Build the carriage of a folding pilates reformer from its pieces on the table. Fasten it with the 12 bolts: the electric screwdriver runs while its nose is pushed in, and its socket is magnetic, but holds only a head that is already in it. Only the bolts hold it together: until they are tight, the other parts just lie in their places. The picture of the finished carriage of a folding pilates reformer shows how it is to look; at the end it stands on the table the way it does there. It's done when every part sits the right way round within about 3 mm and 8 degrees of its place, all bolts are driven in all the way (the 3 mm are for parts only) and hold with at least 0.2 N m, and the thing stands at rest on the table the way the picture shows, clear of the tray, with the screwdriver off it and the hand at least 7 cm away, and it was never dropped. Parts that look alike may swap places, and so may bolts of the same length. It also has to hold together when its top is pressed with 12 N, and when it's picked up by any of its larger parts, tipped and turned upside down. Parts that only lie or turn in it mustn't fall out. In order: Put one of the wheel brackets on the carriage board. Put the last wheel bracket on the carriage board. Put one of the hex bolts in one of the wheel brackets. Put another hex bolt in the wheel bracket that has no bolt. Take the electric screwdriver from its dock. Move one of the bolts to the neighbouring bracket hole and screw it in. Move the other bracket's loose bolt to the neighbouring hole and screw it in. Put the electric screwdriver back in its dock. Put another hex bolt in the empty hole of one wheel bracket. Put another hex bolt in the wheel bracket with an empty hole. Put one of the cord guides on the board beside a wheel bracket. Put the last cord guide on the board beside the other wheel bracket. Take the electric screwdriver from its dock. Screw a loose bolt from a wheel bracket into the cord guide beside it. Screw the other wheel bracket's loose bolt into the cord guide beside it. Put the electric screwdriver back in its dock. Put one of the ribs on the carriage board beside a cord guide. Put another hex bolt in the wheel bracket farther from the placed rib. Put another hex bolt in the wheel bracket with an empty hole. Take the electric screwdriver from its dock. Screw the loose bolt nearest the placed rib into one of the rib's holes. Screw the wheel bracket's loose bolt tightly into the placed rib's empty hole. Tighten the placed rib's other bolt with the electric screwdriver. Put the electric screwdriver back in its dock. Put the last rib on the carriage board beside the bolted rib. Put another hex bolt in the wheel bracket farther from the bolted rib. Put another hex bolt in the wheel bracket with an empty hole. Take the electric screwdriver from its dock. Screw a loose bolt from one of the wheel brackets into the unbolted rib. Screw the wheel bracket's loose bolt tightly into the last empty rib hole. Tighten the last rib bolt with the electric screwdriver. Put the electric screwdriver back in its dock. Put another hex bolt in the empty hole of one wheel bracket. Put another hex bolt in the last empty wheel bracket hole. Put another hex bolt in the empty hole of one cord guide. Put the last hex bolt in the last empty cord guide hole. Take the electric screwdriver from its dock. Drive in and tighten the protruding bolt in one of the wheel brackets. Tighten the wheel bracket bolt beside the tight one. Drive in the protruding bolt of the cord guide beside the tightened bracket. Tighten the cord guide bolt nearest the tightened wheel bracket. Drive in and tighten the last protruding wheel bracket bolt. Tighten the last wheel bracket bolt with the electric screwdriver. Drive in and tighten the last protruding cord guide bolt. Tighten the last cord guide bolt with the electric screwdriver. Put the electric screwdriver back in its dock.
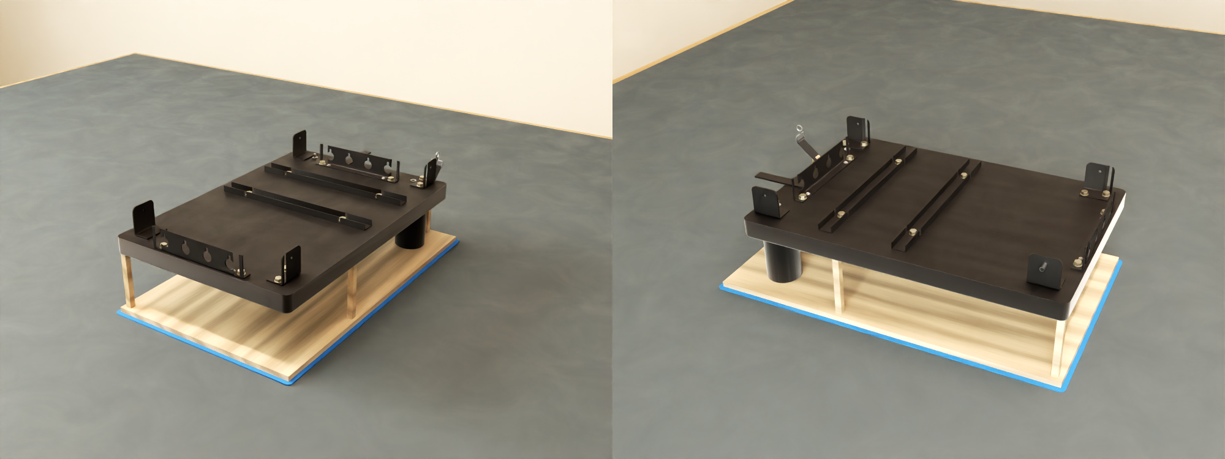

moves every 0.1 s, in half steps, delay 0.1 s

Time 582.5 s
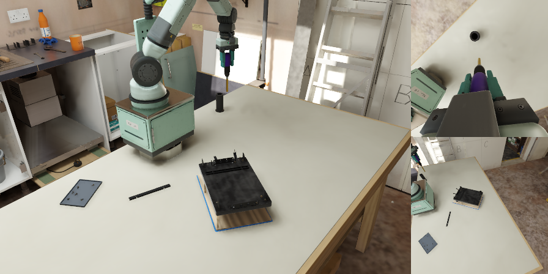C530 R524642662500600501594500534034e487538603

R535490398499540502500
R535492394499550502500
R532494392499556502500
R526496390499560502500
